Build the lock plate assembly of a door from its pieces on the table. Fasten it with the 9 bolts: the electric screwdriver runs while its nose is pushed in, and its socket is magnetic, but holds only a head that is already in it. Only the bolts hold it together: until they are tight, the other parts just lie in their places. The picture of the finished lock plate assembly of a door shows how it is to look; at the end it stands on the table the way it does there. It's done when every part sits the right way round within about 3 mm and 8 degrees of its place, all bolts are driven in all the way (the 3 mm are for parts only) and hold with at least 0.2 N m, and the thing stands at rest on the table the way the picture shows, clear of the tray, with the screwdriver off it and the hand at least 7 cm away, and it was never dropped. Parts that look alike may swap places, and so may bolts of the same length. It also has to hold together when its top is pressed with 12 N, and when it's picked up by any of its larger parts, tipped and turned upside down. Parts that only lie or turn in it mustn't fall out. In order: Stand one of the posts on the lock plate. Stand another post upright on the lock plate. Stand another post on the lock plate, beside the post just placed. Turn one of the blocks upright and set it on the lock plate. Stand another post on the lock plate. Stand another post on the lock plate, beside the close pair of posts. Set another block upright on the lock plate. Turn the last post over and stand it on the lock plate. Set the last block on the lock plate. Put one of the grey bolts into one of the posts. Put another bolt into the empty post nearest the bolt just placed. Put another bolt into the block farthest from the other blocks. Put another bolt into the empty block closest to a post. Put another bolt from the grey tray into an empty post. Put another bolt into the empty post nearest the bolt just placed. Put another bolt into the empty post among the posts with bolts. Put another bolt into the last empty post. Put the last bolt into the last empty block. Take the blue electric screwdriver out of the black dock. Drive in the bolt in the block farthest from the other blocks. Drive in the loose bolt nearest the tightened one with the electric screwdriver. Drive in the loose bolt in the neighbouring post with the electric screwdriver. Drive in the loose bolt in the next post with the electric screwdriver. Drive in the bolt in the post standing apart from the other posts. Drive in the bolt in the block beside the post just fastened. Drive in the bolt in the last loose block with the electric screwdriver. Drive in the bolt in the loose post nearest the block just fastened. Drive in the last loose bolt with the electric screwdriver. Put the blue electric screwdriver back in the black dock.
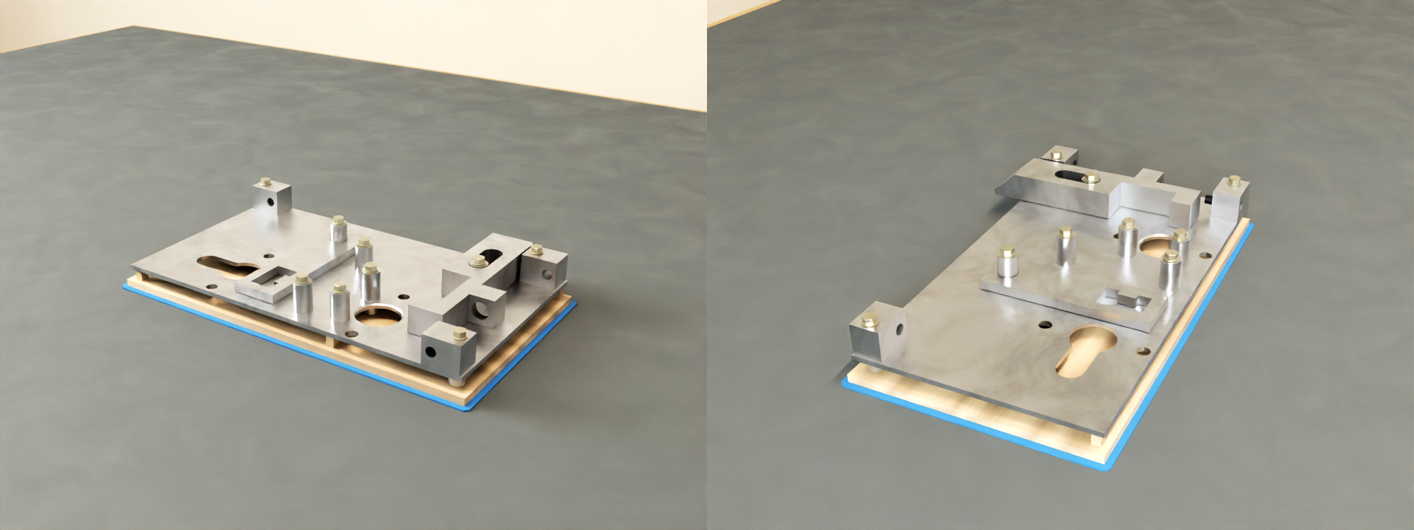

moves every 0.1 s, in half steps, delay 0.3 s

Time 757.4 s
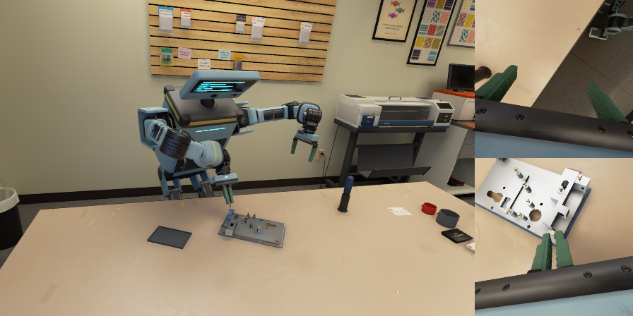C522 R503668521528577443409502458008e448592495 L591630581487599490441500581110e590587663

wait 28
R500502500
R503506501502500495500
R503508501503500490500
R501508502
hold
hold
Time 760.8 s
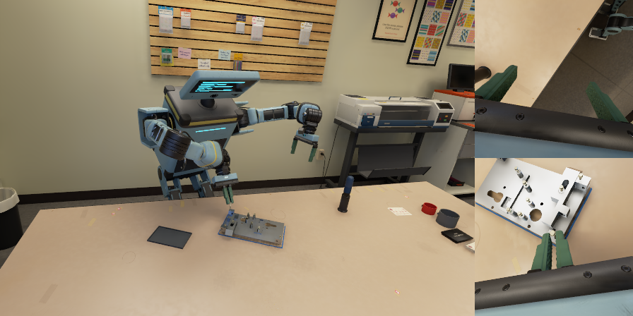C522 R504668521529577444409503458008e448592495 L591630581487599490441500581110e590587663

R500502500
hold
hold
hold
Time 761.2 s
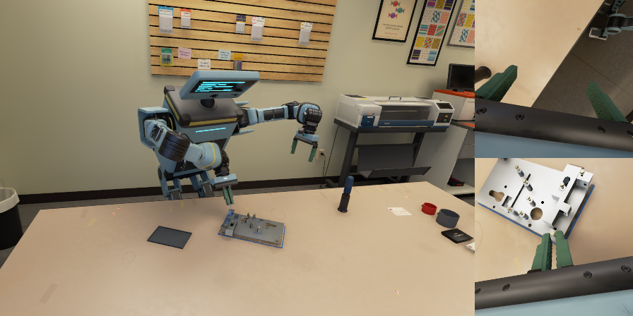C522 R504669521531577444410506458008e447594494 L591630581487599490441500581110e590587663

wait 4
R500502500
R500504500
R502506499
R503510501
R501512502
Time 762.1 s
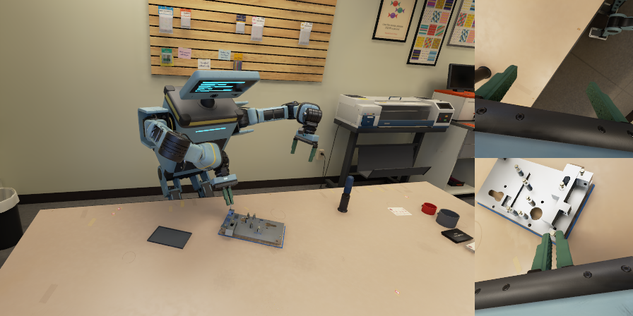C522 R504670521531577444410506458008e447594494 L591630581487599490441500581110e590587663

R500510500
R502510499
R502510499502500499500
R500510500
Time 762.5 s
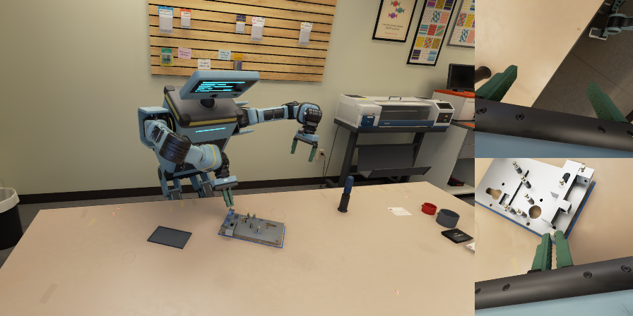C522 R504672521531577444410506458008e448595495 L591630581487599490441500581110e590588663

R500508500
hold
hold
hold
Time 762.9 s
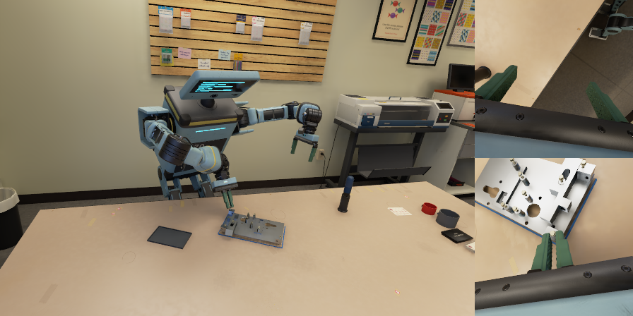C522 R504674521531577444410506458008e448597495 L591630581487599490441500581110e590587663

hold
hold
hold
hold
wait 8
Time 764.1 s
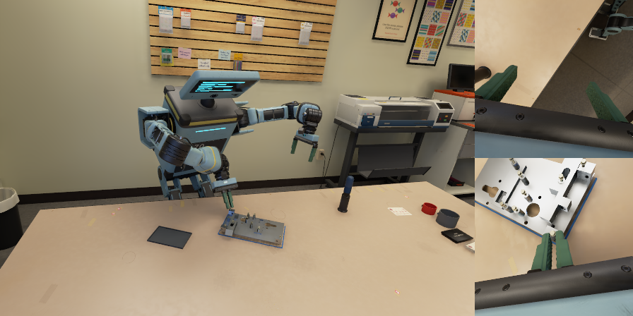C522 R504674521531577444410506458008e448597495 L591630581487599490441500581110e590587663

hold
hold
hold
hold
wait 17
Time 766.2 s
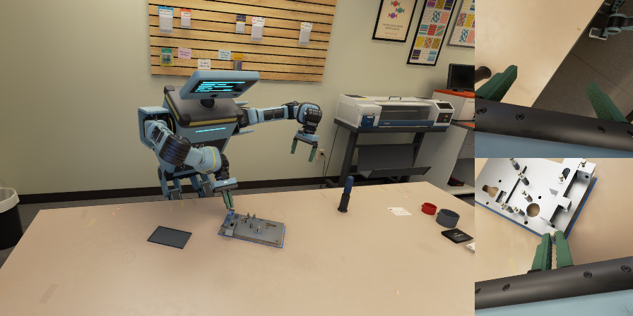C522 R504674521531577444410506458008e448597495 L591630581487599490441500581110e590587663

hold
hold
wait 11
R500500500500500500504
hold
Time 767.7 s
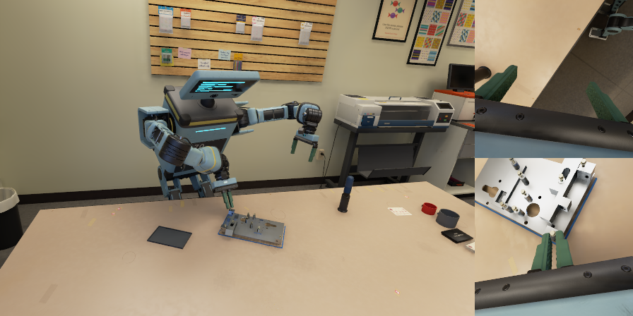C522 R504674521531577444410506458008e448597495 L591630581487599490441500581110e590587663

hold
hold
R500494500
R500484500
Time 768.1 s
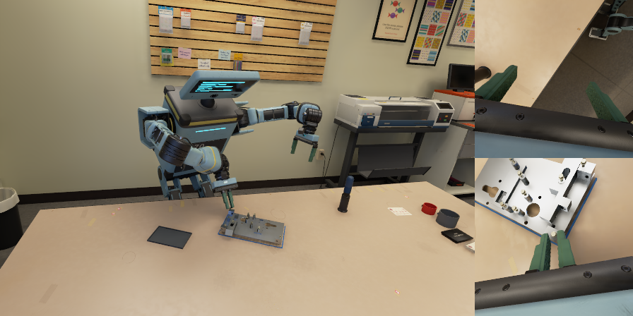C522 R504674521531577444410506458012e448597495 L591630581487599490441500581110e590587663

R497468499
R497450497e488462496
R488436492501502502540
R476424481503504503540
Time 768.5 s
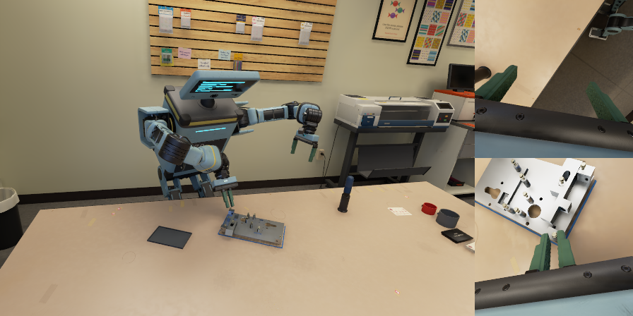C522 R504672521531577444410506458012e447596494 L591630581487599490441500581110e590588663

R459422471506508504540e435442482
R445426463510514505540 Le500500500
R437434457513516506540e408454481
R431444453514518508540 Le502510499
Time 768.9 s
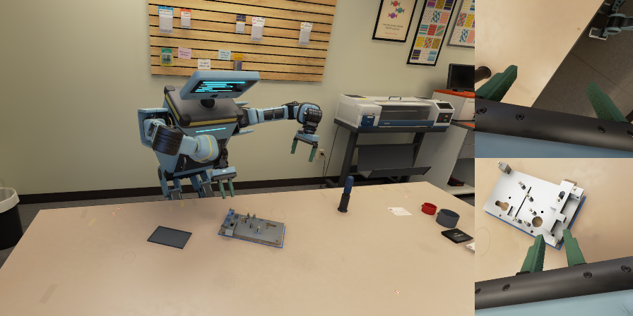C522 R500657518529578445409506460036e441587492 L591630581487599490441500581110e590588663

R434440444513520506538
R427456442516520509500
R428452439517520506500e389484506
R427458442517522506500 Le500500500
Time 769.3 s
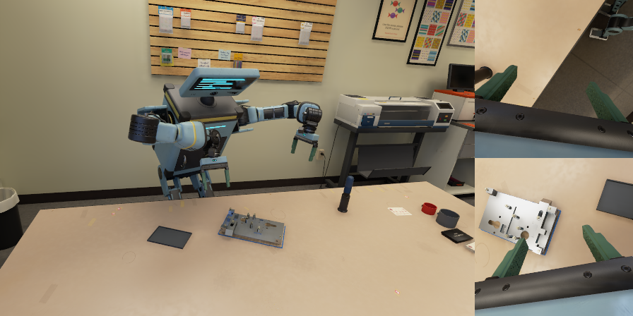C522 R486643509519584450404505472094e422577488 L591630581487599490441500581110e590586663

R426460445517522506500
R426462445518522504500
R421474444518522504500
R421474442518522504500
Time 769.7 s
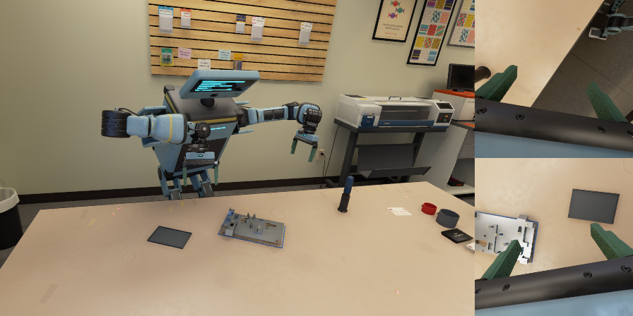C522 R471633496509591459401504488110e398574489 L591629581487599490441501581110e590588663

R422480442518520504500
R424488441518520502500
R429498443513518501500
R438508449511514500500
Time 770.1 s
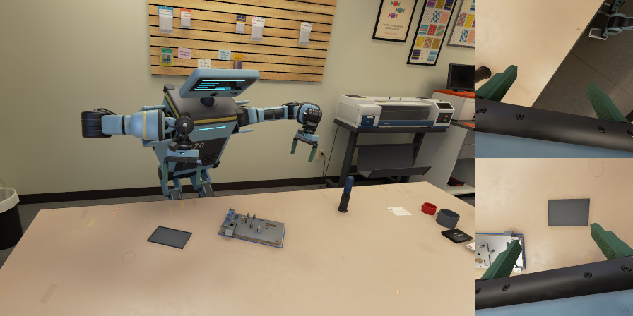C522 R454627484501596472400502504110e379577492 L591630581487599490441500581110e590588663

R453514460507510502500
R471518479
R486516492500502500500
hold
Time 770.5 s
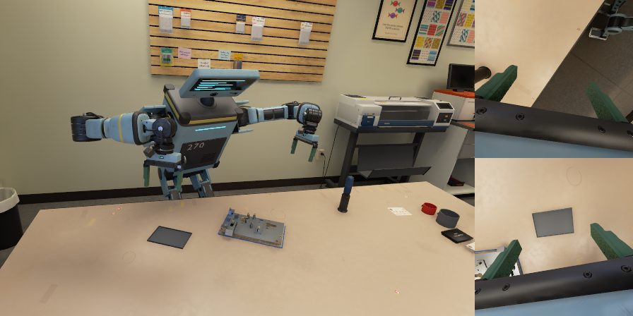C522 R439627472498598482401501516110e367583497 L591630581487599490441500581110e590588663

hold
hold
hold
B500500498
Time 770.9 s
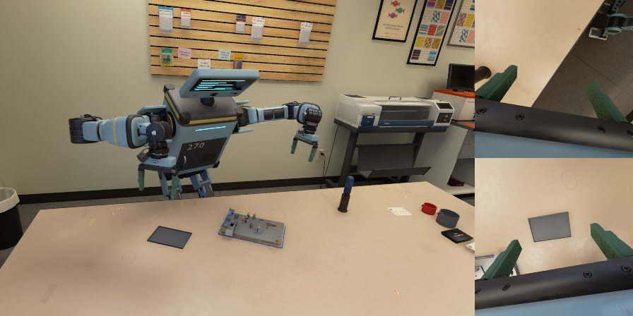C522 R436630471497598483401500517110e364585498 L591630581487599490441500581110e590588663

B500500488
B500500472
B500500456
B500500443
B500500435
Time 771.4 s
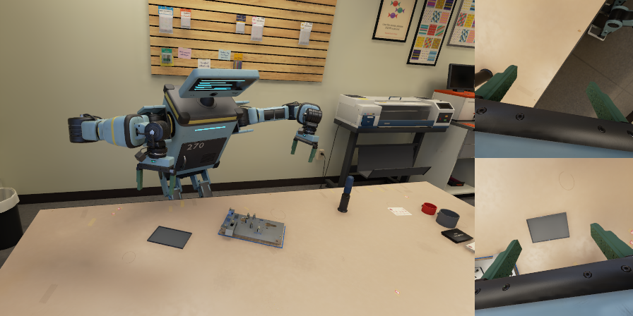C522 R433629471497598483402500519110e362585499 L590630578486599490443500582110e591588661

B499500433
B499500437
B500500446
B500500458
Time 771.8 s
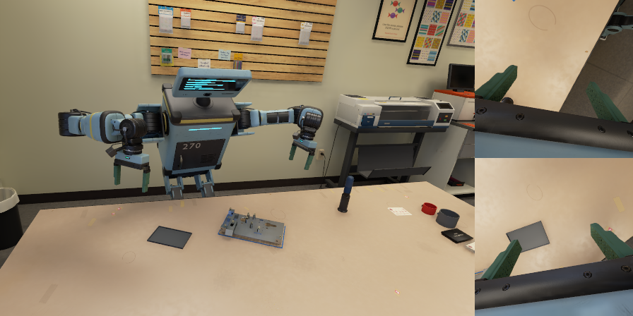C522 R407630476494598484407500536110e344585515 L580630554485599493458500591110e596588638

B500500474
hold
hold
hold
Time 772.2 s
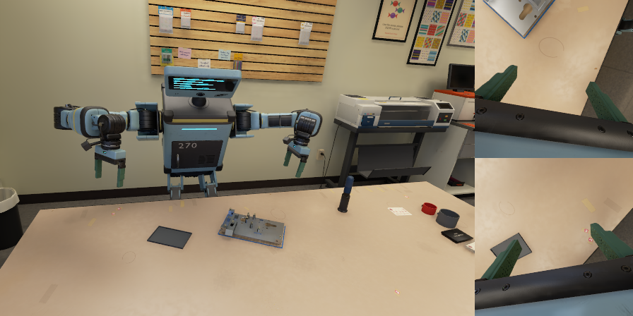C522 R386630484492598485413500550110e328585533 L569630535484599495472500596110e597588613

hold
hold
hold
hold
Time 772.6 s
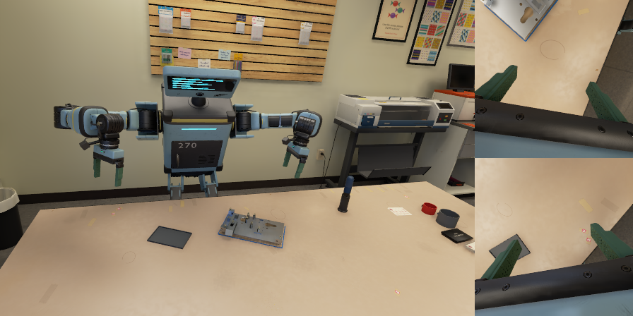C522 R386629484491598485414500550110e327585535 L569630535484599495473500596110e597588611

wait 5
L500498500500500500460
L504490500500500500460
L511482502500500500460
L530478506499498498471
L553476510501496497500
L576478514502496495500
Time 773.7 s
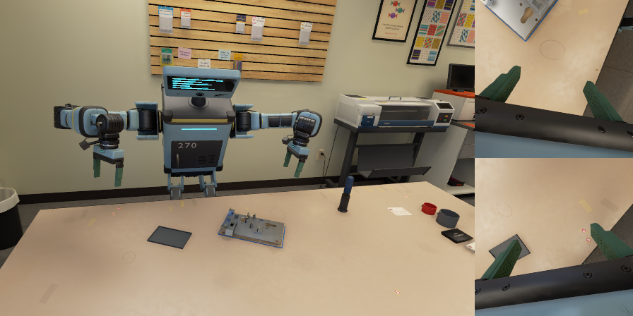C522 R386630484491598485414500550110e327585535 L569629535484599495473500596093e597588611

L590482517502494495500
L595486520502494493500
L596490522502494493500
L600498527504492492500
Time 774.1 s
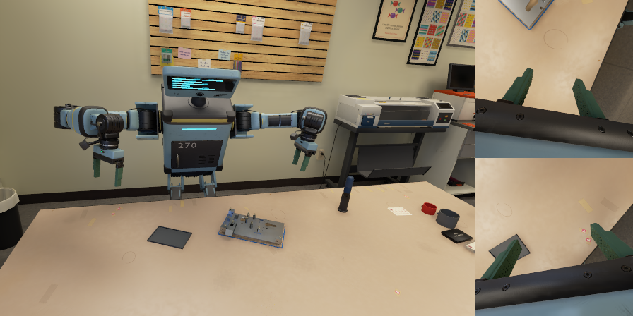C522 R386629484491598485414500550110e327585535 L580624537486599495471500596064e597588613

L603502525504492492500
L602506521504494492500e499496503
L599508518503494490500
L600508516501492491500
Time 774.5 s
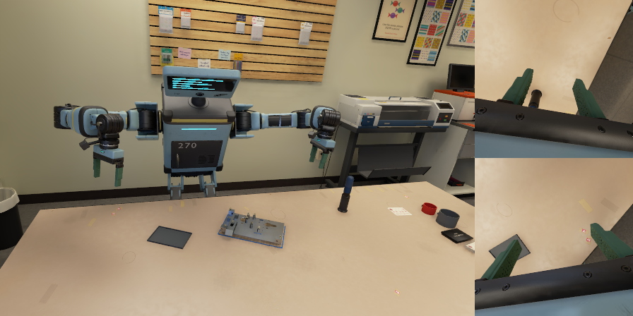C522 R386630484491598485414500550110e327585535 L601622542491599496466500594064e597589617

L601508518502492493500
L598512516504494492500
L589520516504496492500
L576528514502496493500
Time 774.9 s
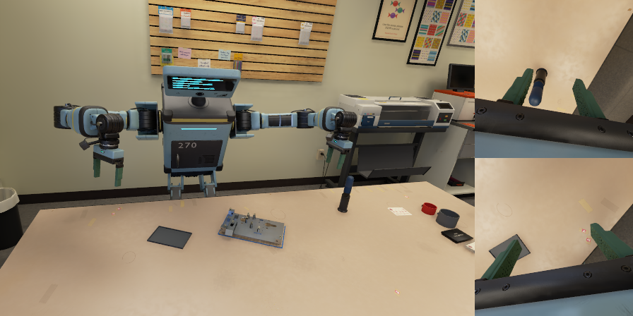C522 R386630484491598485414500550110e327585535 L622623546496600498461500592064e597588616

L561532514
L535528508
L516522503
L504512499
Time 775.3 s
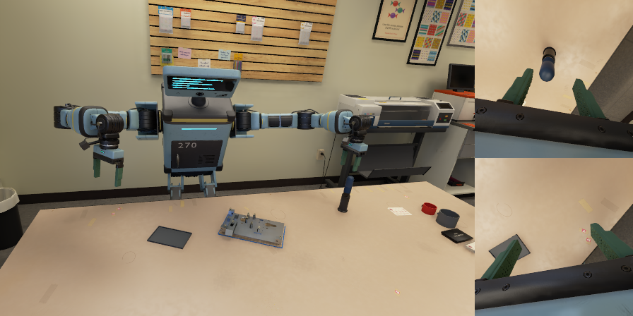C522 R386630484491598485414500550110e327585535 L642627550499600500458500591064e597588611

hold
hold
hold
hold
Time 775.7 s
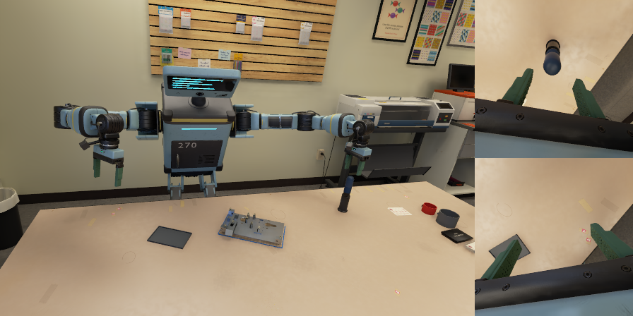C522 R386630484491598485414500550110e327585535 L646632551500600500457500590064e597589609

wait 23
L500500500500500500492
L498502494
L496502491
L495508491
L497516497
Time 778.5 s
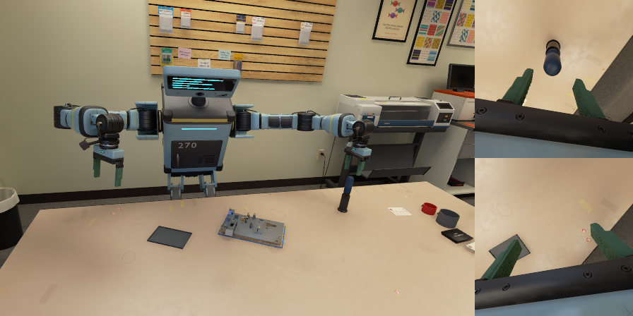C522 R386630484491598485414500550110e327585535 L646632551501600500457500590059e597589609

L500528500
L500536500e501504504
L501550502
L503560501
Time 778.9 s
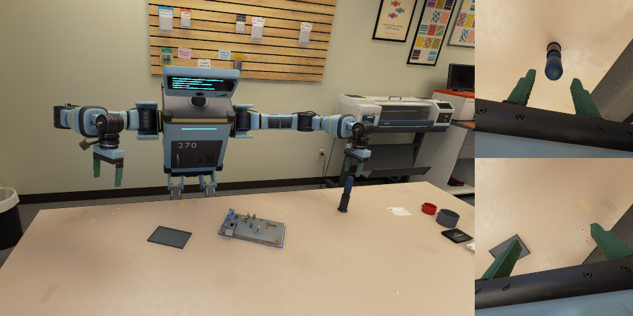C522 R386630484491598485414500550110e327585535 L645634549501600500457500590056e597590609

L501560504
L498548501
L500536500
L501526497
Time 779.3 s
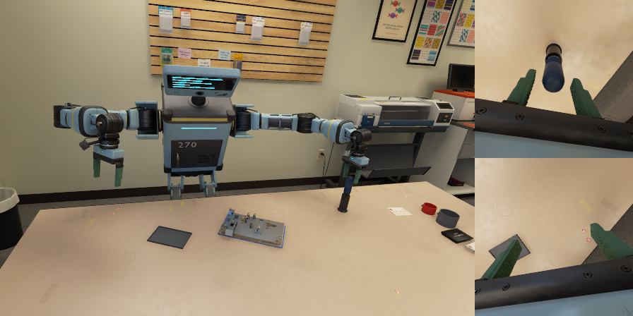C522 R386630484491598485414500550110e327585535 L646644550501600500457500590056e597592610

L502516499
L500512500
L500508500
L497506499
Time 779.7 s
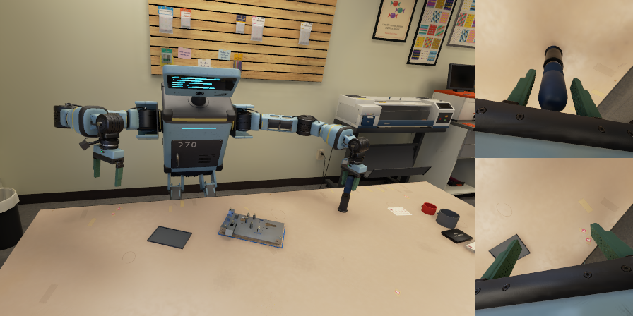C522 R386630484491598485414500550110e327585535 L646653550501600500457500590056e597595610

hold
L500502500
L500502500500500500460
L500500500500500500460
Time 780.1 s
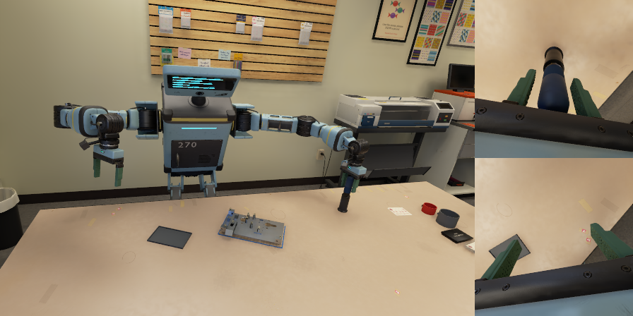C522 R386629484491598485414500550110e327585535 L646655550501600500457500591056e597595610

L500500500500500500460
L500500500500500500464
hold
hold
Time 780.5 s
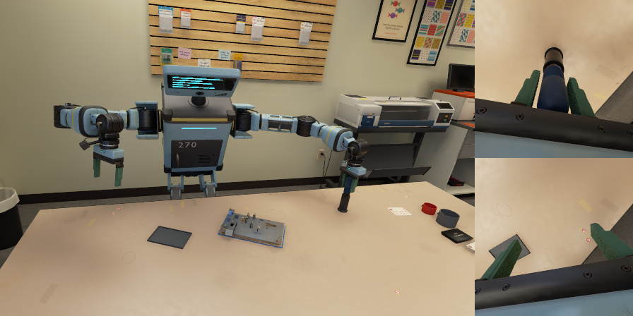C522 R386629484491598485414500550110e327585535 L646655550501600500458500591036e597595610

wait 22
L500498500
L501486502
L501468502
L499444498
L499424496
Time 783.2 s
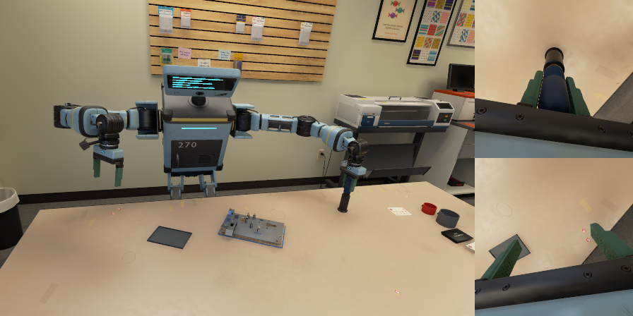C522 R386630484491598485414500550110e327585535 L646655549501600500458501591034e597595610

L500410496
L498406494
L474424478e495470487
Re500506500 L446448458500502500500
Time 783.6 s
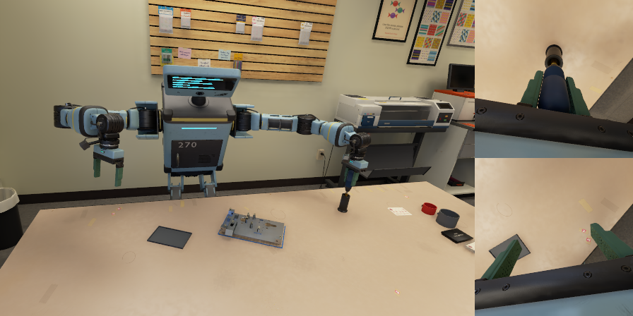C522 R386629484491598485414500550110e327585535 L646644550501600500457500590034e597593610

L428470444502504499500e494486485
L419484439502504499500
L416484431498504501500
L415496434501504502500
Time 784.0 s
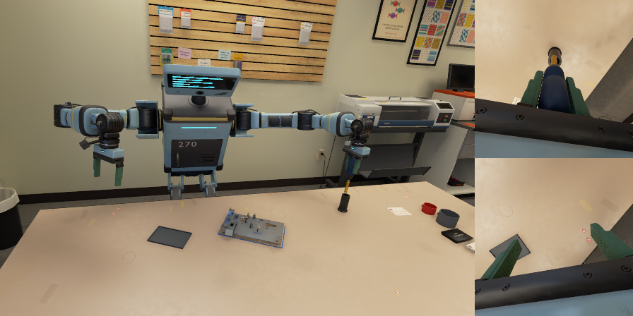C522 R386629484492598484414501550110e327584535 L640628545501600500458501591034e596588607

L415494434500506500500
L415492434500506500500
L416492435498504501500e486484456
L416496435498504501500
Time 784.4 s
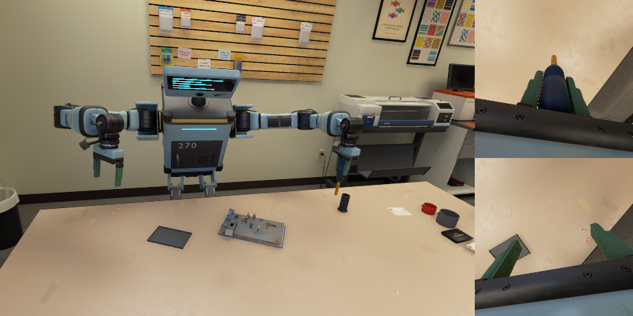C522 R386629484491598485414500550110e327585535 L623626531501600500461500592034e595585601

L418498435500506500500
L422502433501506502500
L419502432
L418506435500504500500
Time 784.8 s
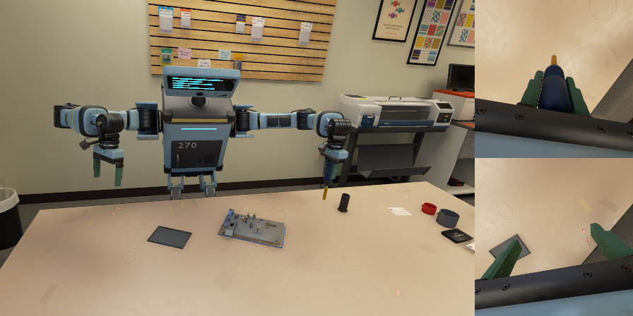C522 R386629484491598485414500550110e327584535 L604625516501600499464501593034e592583592

L420510436499506498500e465492441
Re500506500 L423514437498506501500
L423518437498504501500e456498440
L424524439502504499500
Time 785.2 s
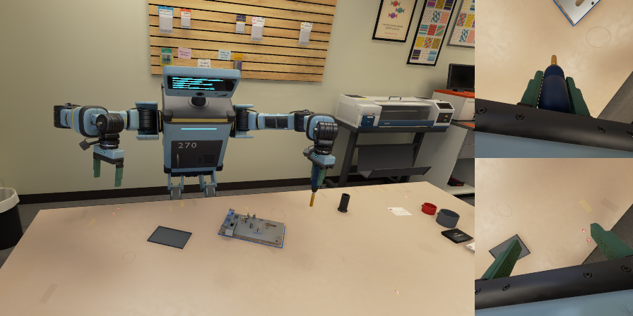C522 R386630484491598485414500550110e327585535 L587626502501600500467500595034e586582578

L427508438497504499500
L431522443500504500500
L443530451500504500500
L454532462
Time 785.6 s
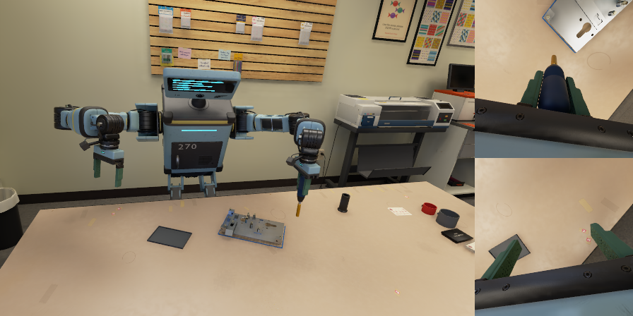C522 R386630484491598485414500550110e327586535 L570630488501600500471500596034e576582565

L470528477
L485520489
L496510495
hold
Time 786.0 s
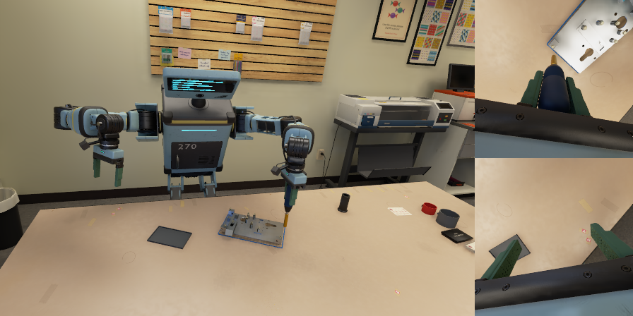C522 R386630484491598485414500550110e327586535 L557636477501600500473500596034e566585554

hold
hold
hold
hold
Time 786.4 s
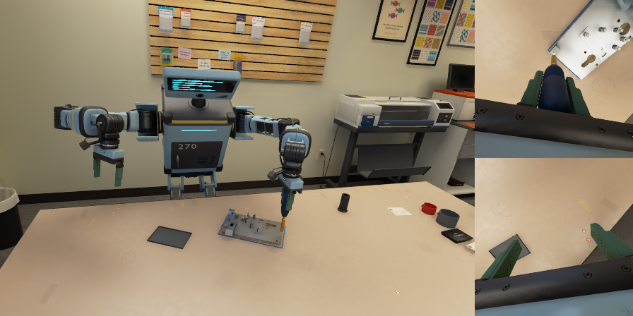C522 R386630484491598485414500550110e327586535 L555639476501600500473501596034e564586552

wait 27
L498500501
L495504498
L495508498
L497510499
L500510500
L502508499
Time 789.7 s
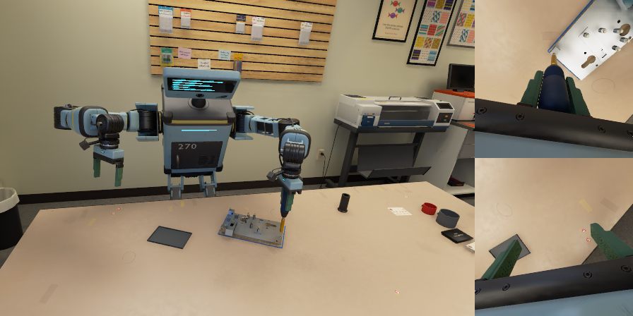C522 R386629484491598485414500550110e327586535 L555640475501600500474501596034e564586552

L500506500
L497506499
L497506499
hold
